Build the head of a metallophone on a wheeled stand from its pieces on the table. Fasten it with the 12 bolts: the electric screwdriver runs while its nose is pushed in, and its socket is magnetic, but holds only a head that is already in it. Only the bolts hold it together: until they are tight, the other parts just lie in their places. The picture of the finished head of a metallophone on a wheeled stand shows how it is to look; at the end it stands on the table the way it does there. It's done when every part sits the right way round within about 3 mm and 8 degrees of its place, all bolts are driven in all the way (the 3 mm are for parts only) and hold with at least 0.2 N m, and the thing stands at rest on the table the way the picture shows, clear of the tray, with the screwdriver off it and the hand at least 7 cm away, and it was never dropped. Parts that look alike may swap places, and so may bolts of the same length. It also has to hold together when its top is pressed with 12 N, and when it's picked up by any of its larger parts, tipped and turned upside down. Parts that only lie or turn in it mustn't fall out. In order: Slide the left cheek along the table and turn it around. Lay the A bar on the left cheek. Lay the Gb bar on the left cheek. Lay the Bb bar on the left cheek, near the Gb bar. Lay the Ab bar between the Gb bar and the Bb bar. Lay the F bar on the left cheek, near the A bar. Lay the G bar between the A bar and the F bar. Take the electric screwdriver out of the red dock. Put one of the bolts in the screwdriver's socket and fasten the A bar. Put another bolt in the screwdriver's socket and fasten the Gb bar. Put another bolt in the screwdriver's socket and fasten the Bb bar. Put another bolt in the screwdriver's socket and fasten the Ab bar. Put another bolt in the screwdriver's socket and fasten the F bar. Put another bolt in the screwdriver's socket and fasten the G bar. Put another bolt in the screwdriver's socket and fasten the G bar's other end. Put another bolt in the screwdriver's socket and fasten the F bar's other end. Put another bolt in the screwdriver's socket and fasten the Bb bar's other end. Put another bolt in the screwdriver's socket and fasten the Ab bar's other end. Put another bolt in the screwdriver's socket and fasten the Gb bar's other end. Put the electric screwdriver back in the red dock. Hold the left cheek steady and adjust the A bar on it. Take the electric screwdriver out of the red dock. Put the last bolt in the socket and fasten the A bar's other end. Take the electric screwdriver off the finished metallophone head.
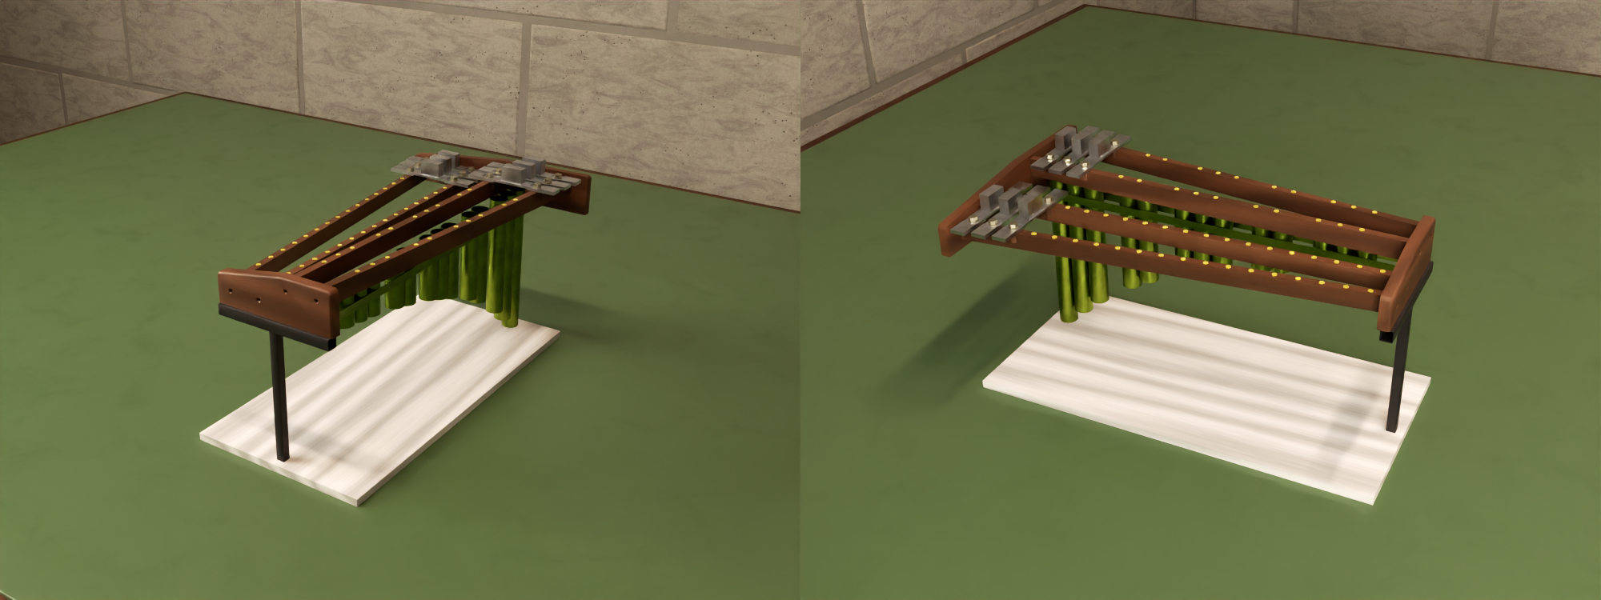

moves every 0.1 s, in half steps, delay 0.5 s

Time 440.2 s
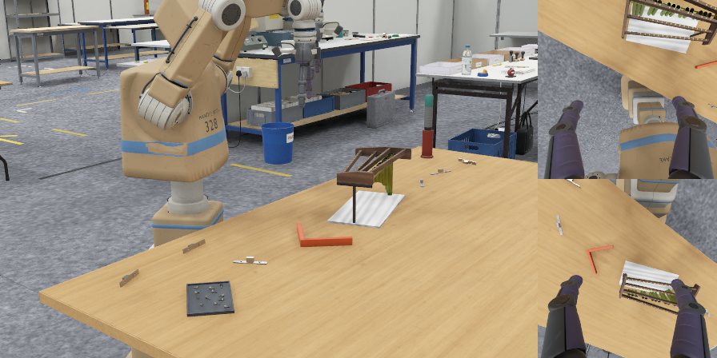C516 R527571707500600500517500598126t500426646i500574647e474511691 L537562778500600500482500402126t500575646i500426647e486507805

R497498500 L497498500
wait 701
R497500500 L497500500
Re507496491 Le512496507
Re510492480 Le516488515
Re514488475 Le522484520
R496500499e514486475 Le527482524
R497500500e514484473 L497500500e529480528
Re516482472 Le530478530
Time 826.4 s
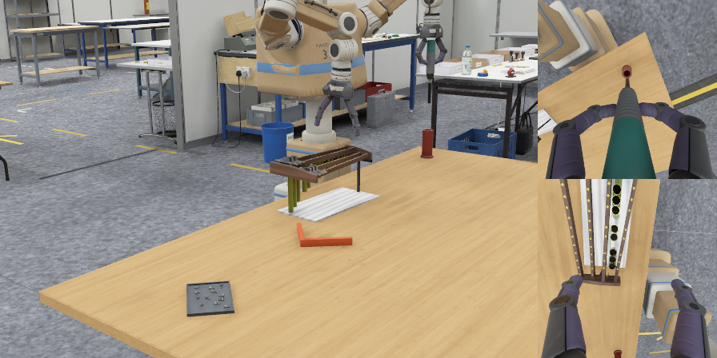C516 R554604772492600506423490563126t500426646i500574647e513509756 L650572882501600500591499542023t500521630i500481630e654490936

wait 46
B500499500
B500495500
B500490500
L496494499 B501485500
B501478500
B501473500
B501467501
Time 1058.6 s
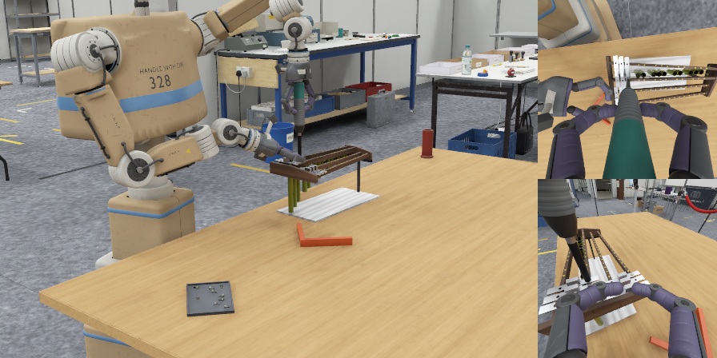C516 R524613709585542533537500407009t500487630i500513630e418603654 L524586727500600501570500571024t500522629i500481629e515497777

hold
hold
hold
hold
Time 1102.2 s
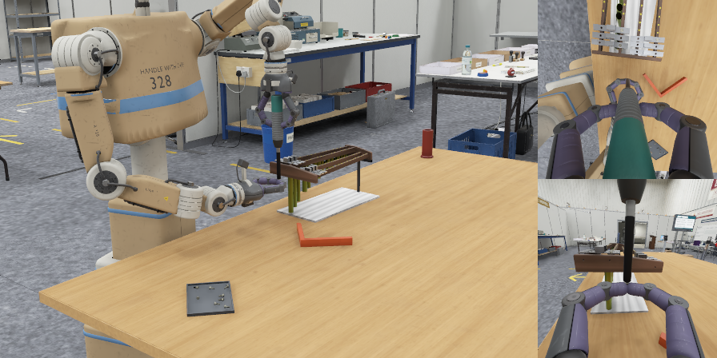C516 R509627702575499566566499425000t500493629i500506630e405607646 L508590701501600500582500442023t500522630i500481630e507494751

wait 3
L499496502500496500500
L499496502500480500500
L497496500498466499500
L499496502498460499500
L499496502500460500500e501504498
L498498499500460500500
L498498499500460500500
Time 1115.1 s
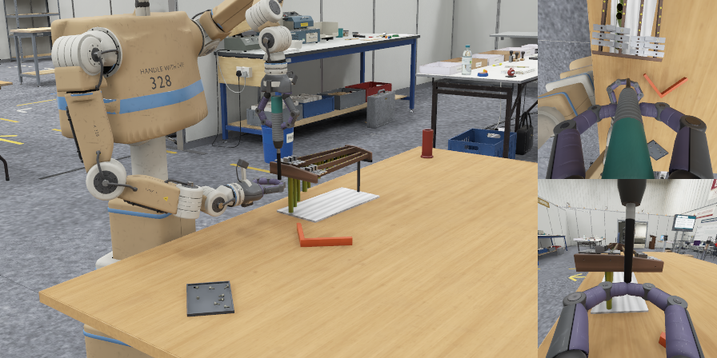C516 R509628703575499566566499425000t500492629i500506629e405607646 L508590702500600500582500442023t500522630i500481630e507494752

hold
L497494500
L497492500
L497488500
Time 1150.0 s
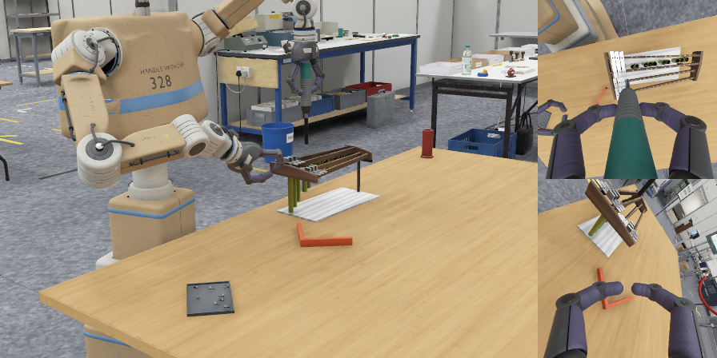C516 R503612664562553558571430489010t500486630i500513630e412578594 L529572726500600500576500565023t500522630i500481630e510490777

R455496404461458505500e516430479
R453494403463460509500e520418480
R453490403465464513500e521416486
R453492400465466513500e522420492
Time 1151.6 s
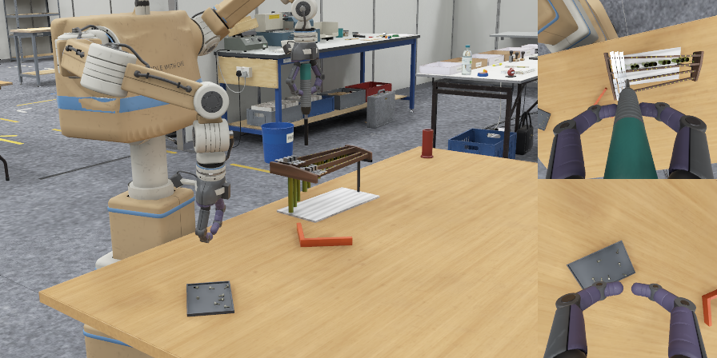C516 R471633596490598516530488595010t500486630i500513630e432539588 L529572726500600500576500565023t500522630i500481630e510490777

hold
hold
hold
hold
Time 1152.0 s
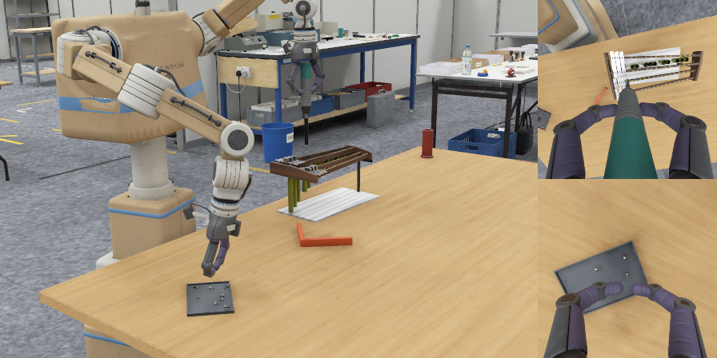C516 R471651596478597508528499596010t500486630i500513630e443551598 L529572726500600500576500565023t500522630i500481630e510490777

hold
hold
hold
hold
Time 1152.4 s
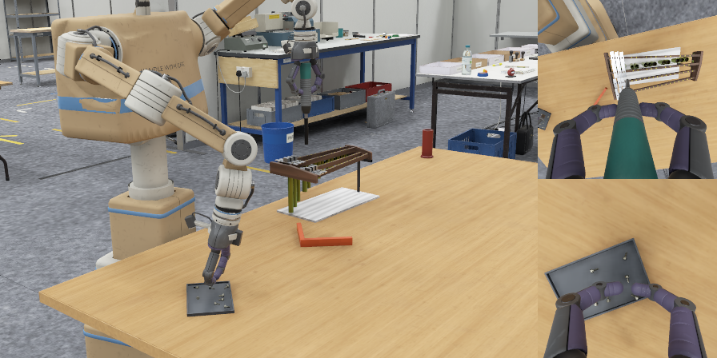C516 R471653596478597506528500596010t500486630i500513630e444551599 L529572726500600500576500565023t500522630i500481630e510490777

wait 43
R495504504
R492518504
R492524504
R495520504
R498512503500500500500
hold
hold
R496500502
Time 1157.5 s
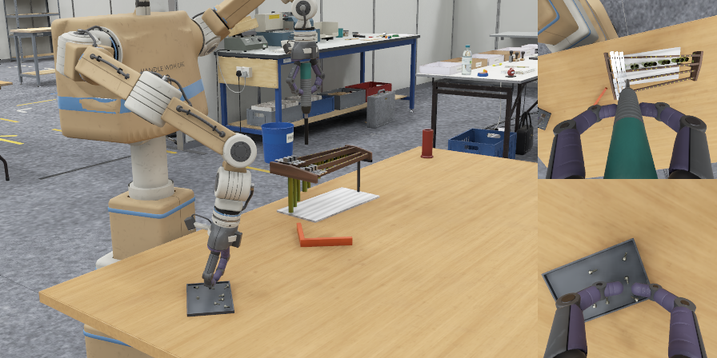C516 R470656596478597506528500596010t500486630i500513630e444554600 L529572726500600500576500565023t500522630i500481630e510490777

Rt500505501i500496501
hold
Ri500496501
Rt500503501i500496501
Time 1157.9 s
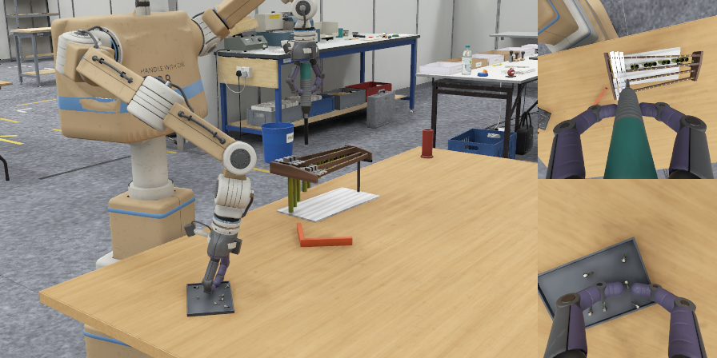C516 R470658596478597506528500596009t500487629i500513630e444555601 L529572726500600500576500565023t500522630i500481630e510490777

Rt500503501i500496501
Rt500499500i500499500
Rt500501499i500496498
Rt500504497i500491495
Rt500506497i500490495
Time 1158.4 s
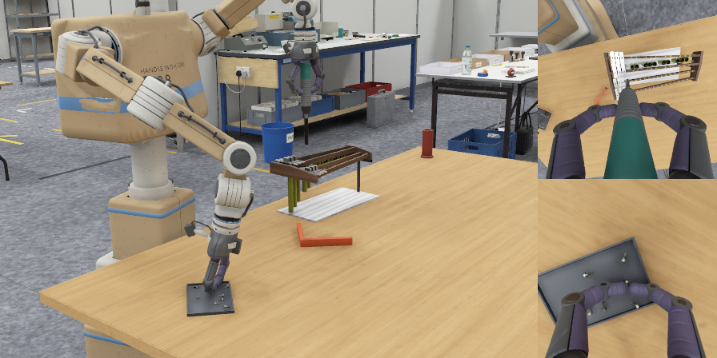C516 R470658596478597506528500596000t500493630i500508630e444555601 L529572726500600500576500565023t500522630i500481630e510490777

hold
hold
hold
hold
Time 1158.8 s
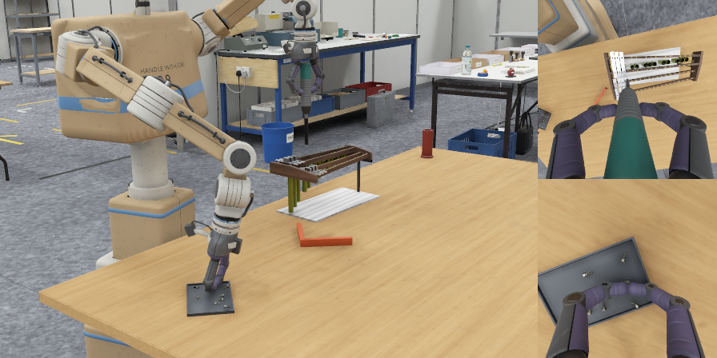C516 R470658596478597507528500596000t500493629i500507630e444555601 L529572726500600500576500565023t500522630i500481630e510490777

Ri500490494
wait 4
R495494504500500500500 L492496494
R498478509504502498500 L479498478
R504464518510504497500 L462500461
R508466529515508497500 L447502444
R511474539518510496500 L439504435
R513482543518510496500 L440504433
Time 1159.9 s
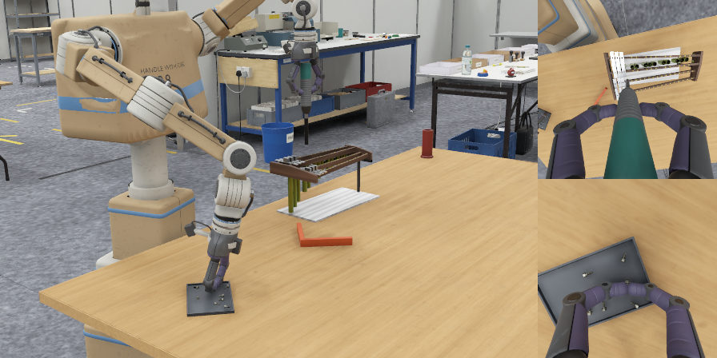C516 R470657597478597507528499596000t500493630i500507630e444555601 L528572725500600500576500565023t500522630i500481630e510490777

R514484544518512496500 L445508437
R513486548521514496500 L450518444e487510439
R512486547521514496500 L462528458
R510486546521512499500 L479534478
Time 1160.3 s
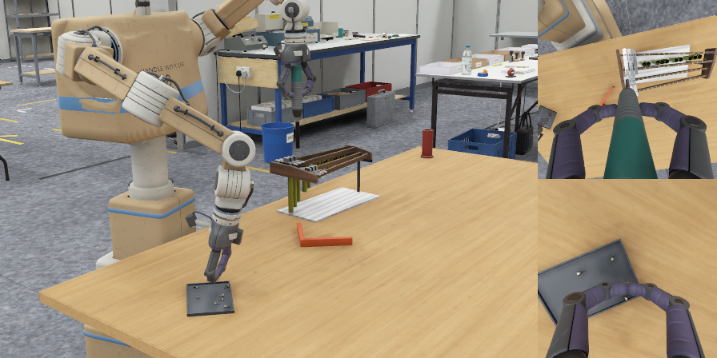C516 R472652602481597517532490594000t500493630i500507630e442552598 L519573714501600501576499565023t500522630i500481630e509490767

R512484547521514499500 L492532494
R515486549521516499500 L499518504
R514488547521516499500
R514486547521516499500 L498496503
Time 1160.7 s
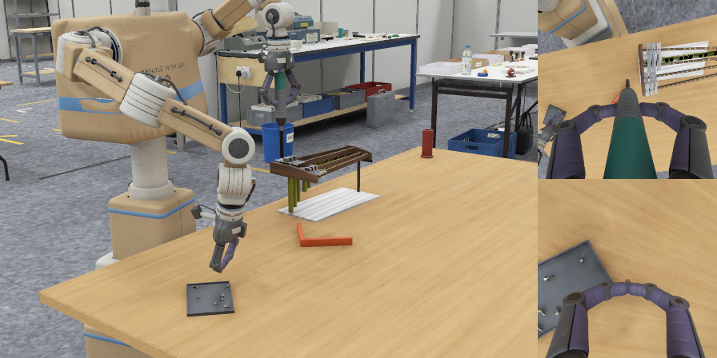C516 R476650612486594531540476588000t500493630i500507630e441553596 L509578702500600501576499565023t500522630i500481630e507492755

R514486547521516499500
R516488545523516500500
R516488545522516502500
R513488545522518502500
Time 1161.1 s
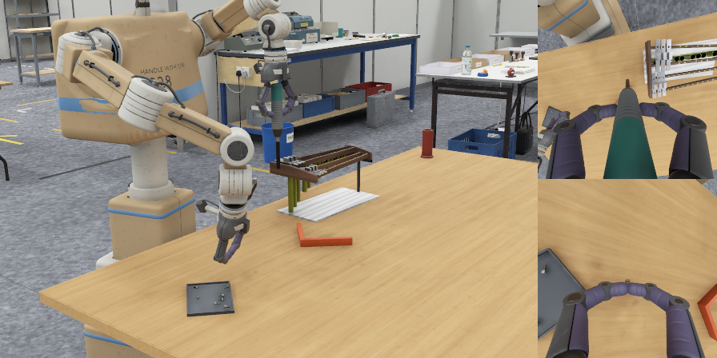C516 R479647621490588546549464579000t500493630i500507630e440555597 L508582701500600500576500565023t500522630i500481630e509495754

R511488544523518503500
R512488547523518503500
R513488548522518504500
R513488548522520504500
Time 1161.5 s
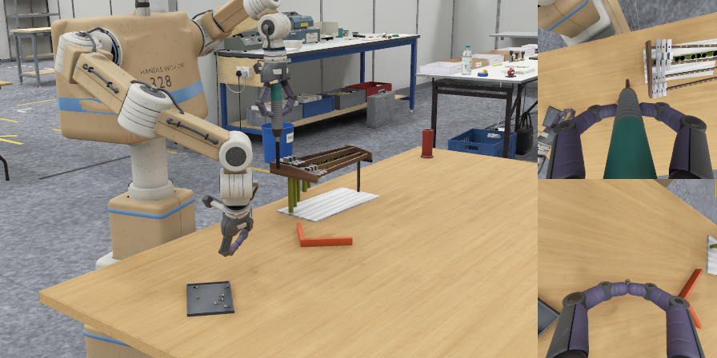C516 R483645631496580560558452566000t500493630i500507630e440558598 L508582701500600500576500565023t500522630i500481630e509495754

R513488545522520504500
R513488545522520504500
R513488545524520506500
R512488547524520506500
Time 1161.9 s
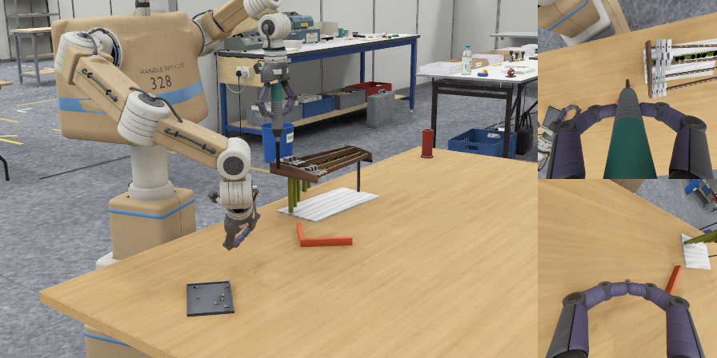C516 R487643640503569572567445550000t500493630i500507630e438563599 L508582701500600500576500565023t500522630i500481630e509495754

R512488547522520507500
R510486546522522507500e478528506
R510486546522522507500
R512488547522520507500
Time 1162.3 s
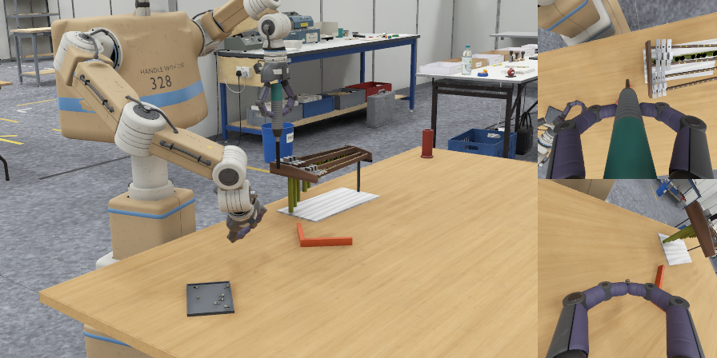C516 R491640651512555582576441528000t500493630i500507630e435569600 L508582701500600500576500565023t500522630i500481630e509495754

R514490551522520507500
R515488549522522507500
R513488548524522508500
R513490545523522510500
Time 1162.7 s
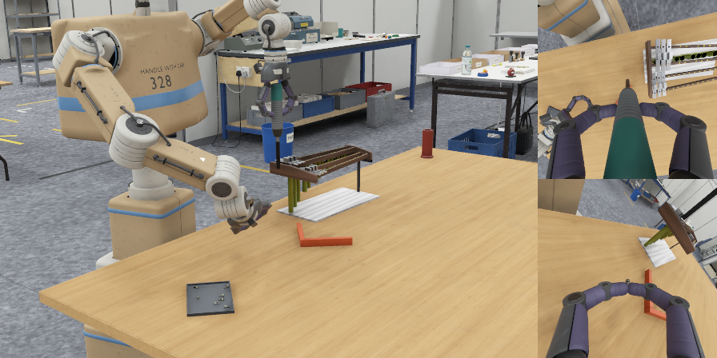C516 R493638659521544587582443509000t500493630i500507630e430575601 L508582701500600500576500565023t500522630i500481630e509495754

R513490548523522510500
R513490545523522510500
R512490547523522510500
R512490547523524510500
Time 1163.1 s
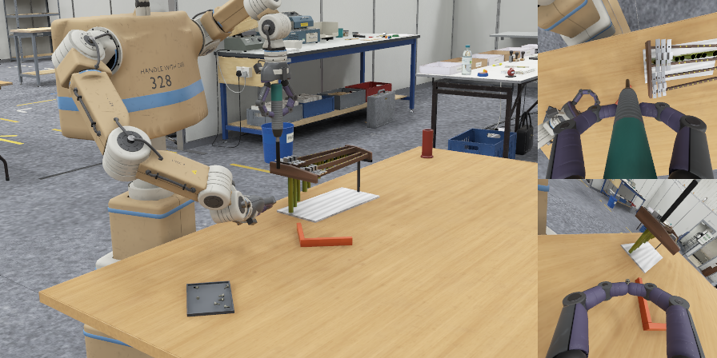C516 R497636670534529589585450485000t500494630i500507630e425583606 L508582701500600500576500565023t500522630i500481630e509495754

R512488547523524510500
R513488545523522510500
R513488545523522510500
R513486548523524510500
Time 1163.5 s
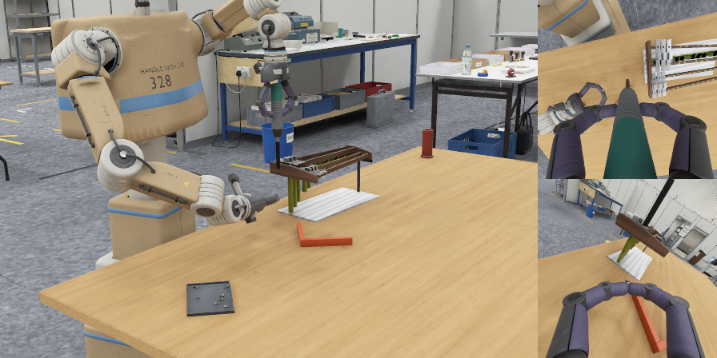C516 R501634680546518587585461464000t500494630i500507630e420591612 L508582701500600500576500565023t500522630i500481630e509495754

R510488549523524510500
R510488546521524512500 L498496503
R510490546521524512500
R512488547523522510500
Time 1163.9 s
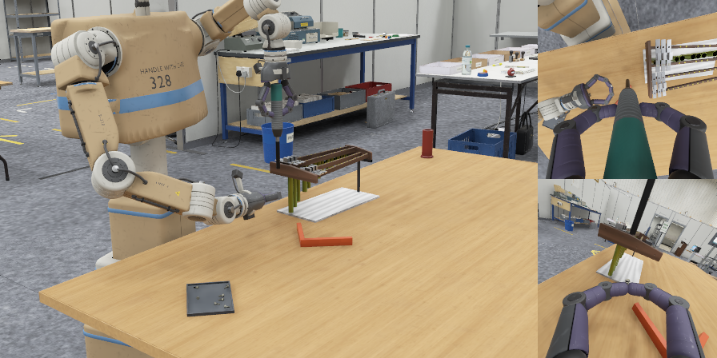C516 R504632688557509582581473447000t500494630i500507630e414599622 L508582701500600500576500565023t500522630i500481630e509495753

R509488540518520509500
R506492522511512506500
hold
hold
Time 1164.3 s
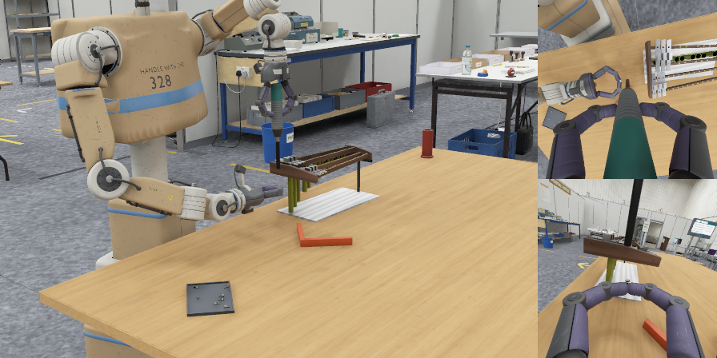C516 R507630698570502572572490431000t500494630i500507630e408604635 L508582701500600500576500565023t500522630i500481630e509495754

hold
hold
hold
hold
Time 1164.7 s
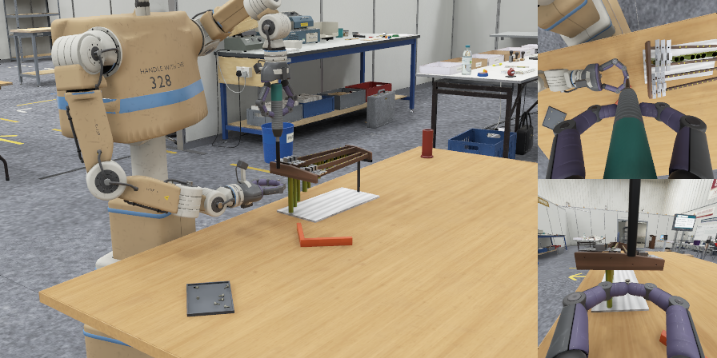C516 R509628703576499565565500424000t500494630i500507630e405606642 L508582701500600500576500565023t500522630i500481630e509495754

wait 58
L498502503
L498516506
L498528506
L496532505
L496524502
R497496500 L497510500
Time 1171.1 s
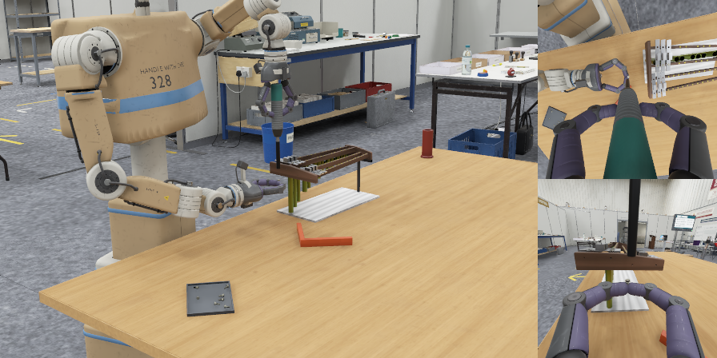C516 R509628703576499565565499424000t500494630i500507630e405606642 L508583701500600500576500565023t500522630i500481630e509495754

hold
L496496502
hold
hold
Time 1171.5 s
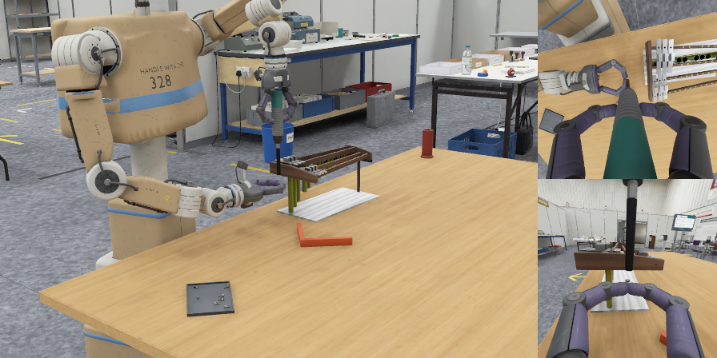C516 R509629703576499565565500424000t500494630i500507630e405606642 L508589702500600500576500565023t500522630i500481630e511499753

hold
hold
hold
hold
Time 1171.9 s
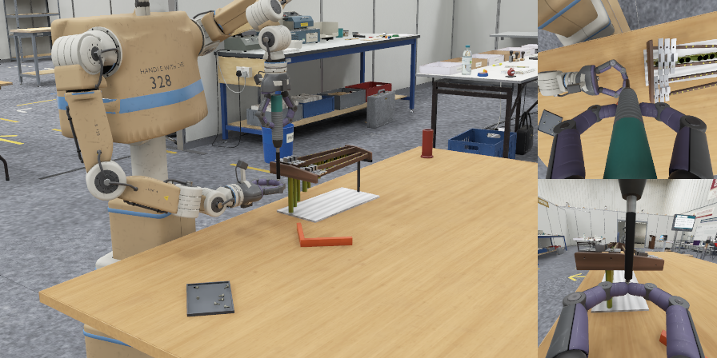C516 R508628703576499565565500424000t500494630i500507630e405606642 L508590702500600500576500565023t500522630i500481630e511499753

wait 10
L497498500
L497500500
L499502502
L499500502500504500500
L499500502500520500500
L497498500500534500500
L497498500500538500500
L499496502498540499500
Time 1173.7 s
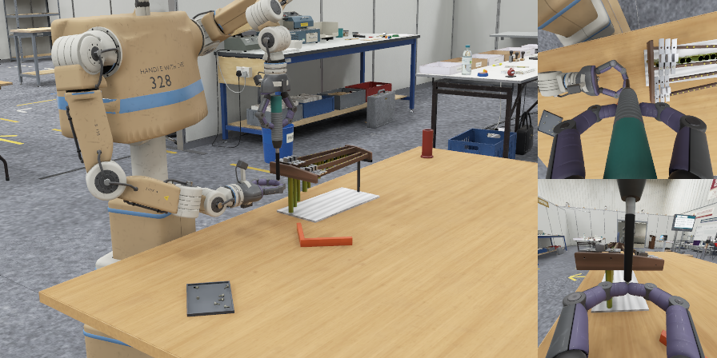C516 R508629703576499565565500424000t500494630i500507630e405606642 L508591702500600500576500565023t500522630i500481630e511500753

L499496502498540499500e491490498
L499496502500540500500
L496496502500540500500
L497496500500540500500
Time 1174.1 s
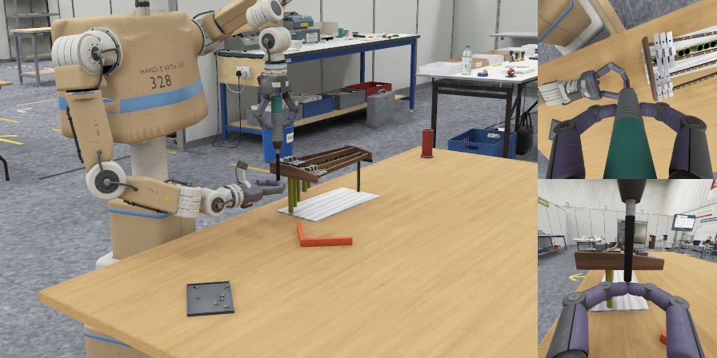C516 R508629703576499565565499424000t500494630i500507630e405606642 L508591702500600500588500548023t500522630i500481630e511499752

L497496500500540500500
L497496500500540500500
L498496503498538499500
L498496503498540499500
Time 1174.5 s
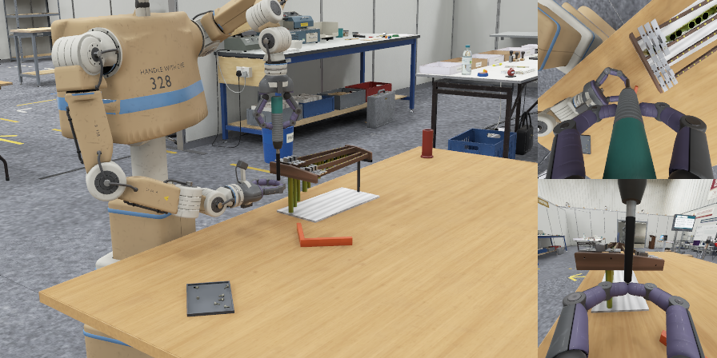C516 R509628703576499565565499424000t500493630i500507630e405606642 L508591702500600500598500521023t500522630i500481630e510498752

L498496503500540500500
L499496502500540500500
L497496500500538500500
L497496500500540500500e492490494
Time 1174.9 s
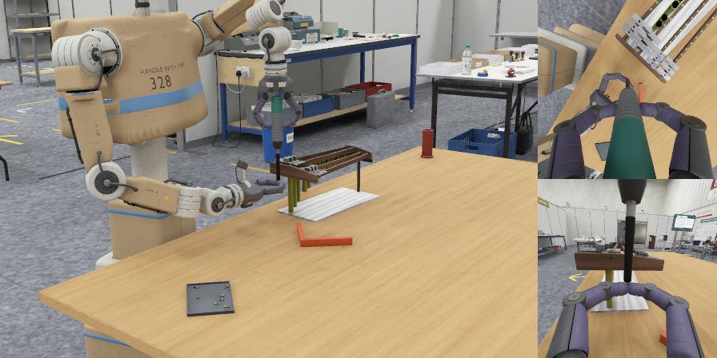C516 R509628703576499565565499424000t500493630i500507630e405606642 L508591702500600500599500488023t500522630i500481630e509497752

L497496500500540500500t500487493
L499496502498534499500
L497496500498520499500
hold
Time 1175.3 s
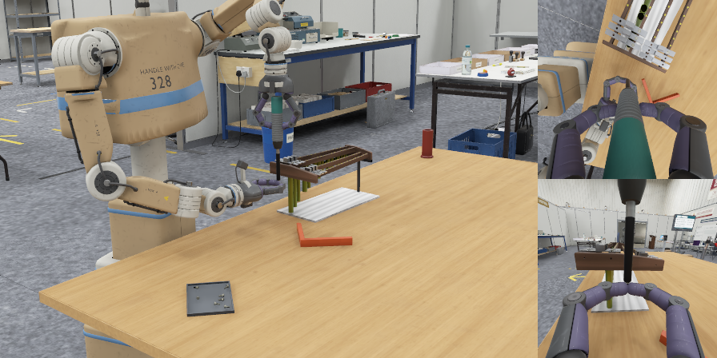C516 R509628703576499565565499424000t500493630i500507630e405606642 L508591702500600500593500463023t500522630i500481630e508496752

hold
L499496502
hold
hold
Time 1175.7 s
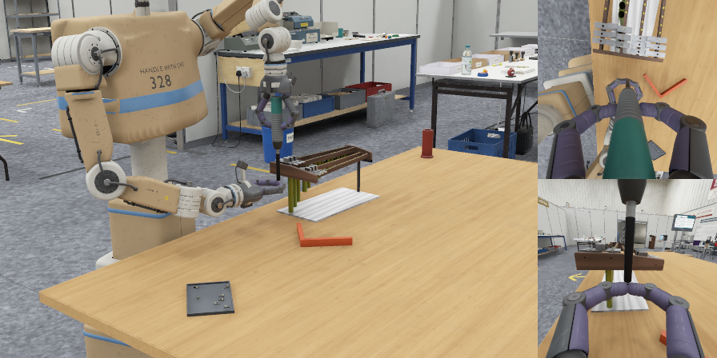C516 R509628703576499565565499424000t500493630i500507630e405606642 L507591702501600500581499442023t500522630i500481630e507494752

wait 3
L497496500500498500500
L497496500500486500500
L497498500500472500500
L499498502500462500500
L499498502500460500500
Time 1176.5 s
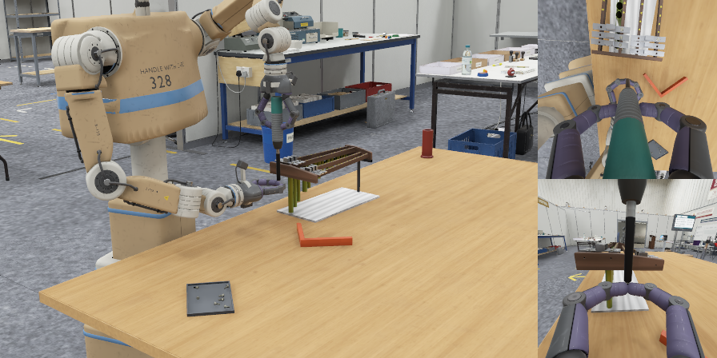C516 R509628703576499565565499424000t500493630i500507630e405606642 L508591702501600499581499442023t500522630i500481630e507494752

L497496500500460500500
L496496502500460500500
L496496502500460500500
L497496500500462500500
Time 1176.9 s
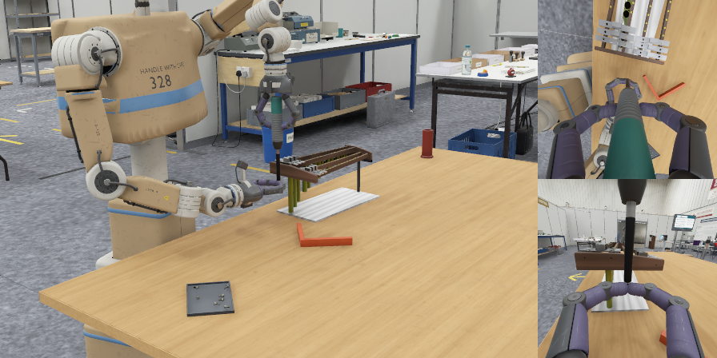C516 R508628703576499565565500424000t500494630i500507630e405606642 L508591702500600500590500457023t500522630i500481630e508495752

L498494499500460500500e500502497
L497494500500460500500
L499496502500460500500i500521487
L499496502500460500500
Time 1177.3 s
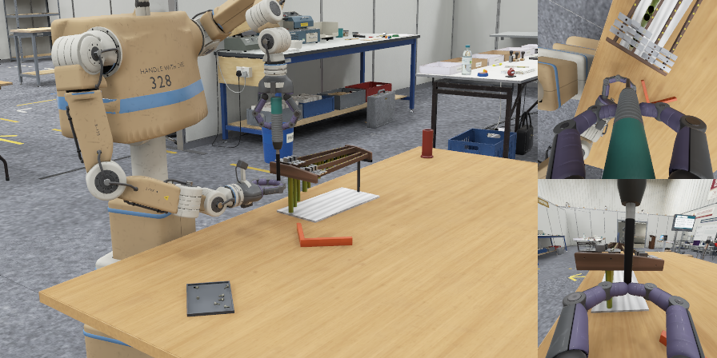C516 R508628703576499565565499424000t500494630i500507630e405606642 L508591702500600500599500485023t500522630i500481630e509497752

L499496502500460500500
L496496502500460500500
L496496502500460500500
L496496502500460500500
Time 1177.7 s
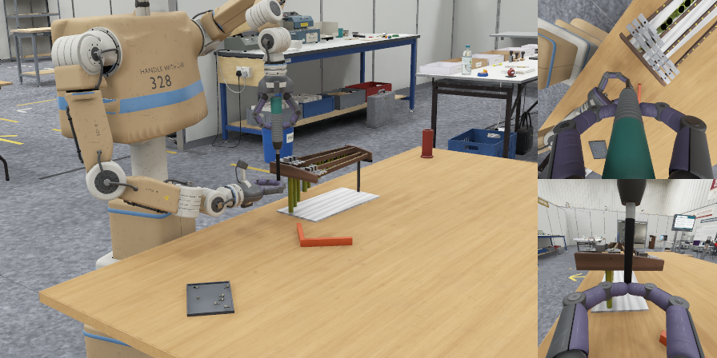C516 R508628703576499565565499424000t500494630i500507631e405606642 L508591702500600500598500518023t500522630i500481630e510497752

L497496500501460498500
L497498500501462498500
L497498500500474500500
L499496502
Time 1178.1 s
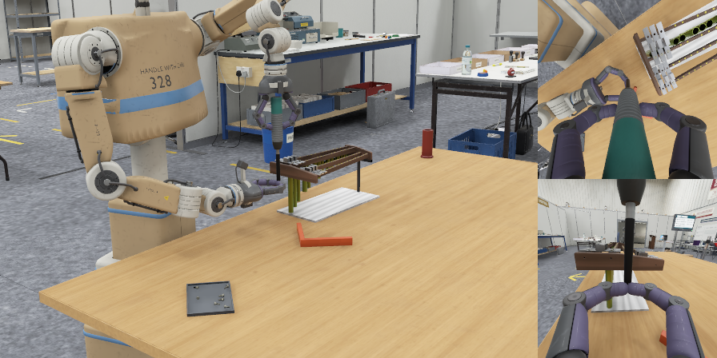C516 R508628703576499565565499424000t500494630i500507630e405606642 L508591702500600500589500546023t500522630i500481630e511499753

L499496502500498500500
hold
hold
hold
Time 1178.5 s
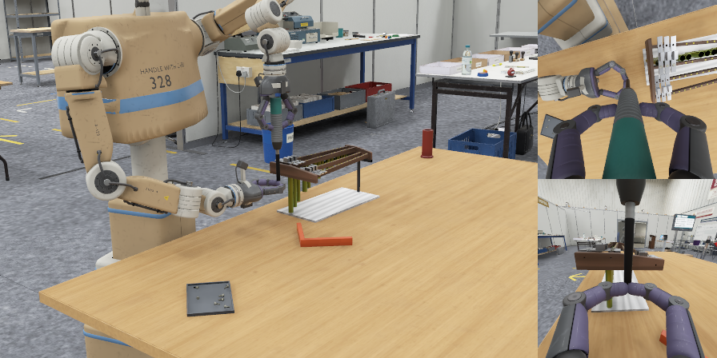C516 R508629703576499565565500424000t500494630i500507630e405606642 L508591702501600500577499564023t500522630i500481630e512501752

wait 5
L499498502500512500500e494494498
L499498502500528500500
L499498502500538500500
L499498502500542500500
L499498502501540498500
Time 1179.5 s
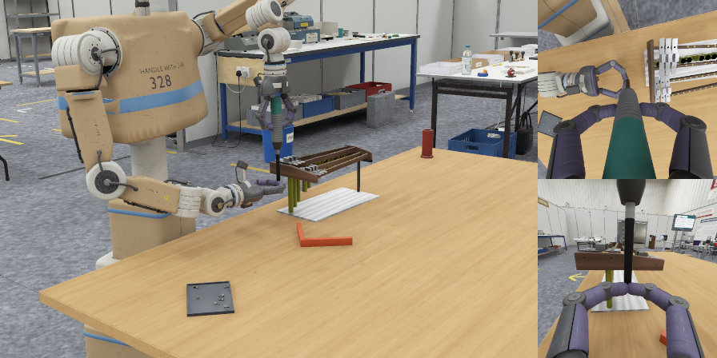C516 R509628703576499565565499424000t500494630i500507630e405606642 L508591702500600500577500564023t500522630i500481630e512501753

L496496502501540498500
L496496502500540500500
L497496500500540500500
L499496502500540500500
